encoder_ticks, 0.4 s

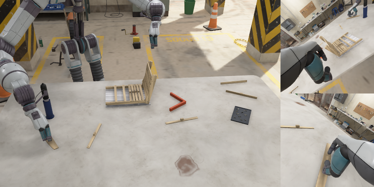R joints 11 50 -6 82 52 -42 9, 622 -590 10, 6 11 -99, 99 -16 4, 15, tips 24 33 133, 26 83 135, 9 54 93. L joints 13 55 -11 131 58 -71 2, 481 253 236, 0 0 -100, -77 64 0, 15, tips 24 -33 133, 26 -82 135, 9 -55 93. Torso joints 561. Base. Camera 1740 -897 966, -65 54 -54, 64 77 0
2171,2619,1976,2986,2643,1567,2148,15,24,33,133,26,83,135,9,54,93,2193,2677,1921,3544,2712,1239,2066,15,24,-33,133,26,-82,135,9,-55,93,561,0,0,2048

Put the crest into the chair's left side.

2171,2615,1974,2978,2643,1574,2143,14,24,34,133,26,82,135,9,54,92,2194,2676,1921,3544,2712,1239,2066,15,24,-33,133,26,-82,135,9,-55,93,561,0,0,2048
